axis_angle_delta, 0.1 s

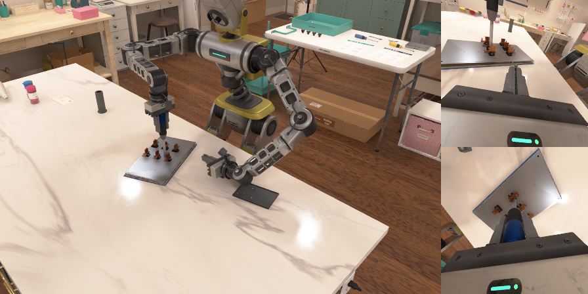R 434 -16 929, 0 1 -100, 100 -5 0, 31. L 360 149 818, -9 -99 -13, -100 9 0, 2. Base. Camera 1246 1035 1683, -62 -56 -54, -67 74 0

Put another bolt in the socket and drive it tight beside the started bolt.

right position: 0.0 0.0 -0.3; rotation: 0.97 0.13 -0.19 0.4; gripper: 0.0
left position: 0.0 0.0 0.0; rotation: -0.69 0.72 -0.03 0.1; gripper: 0.0
base: 0.0 0.0 0.0
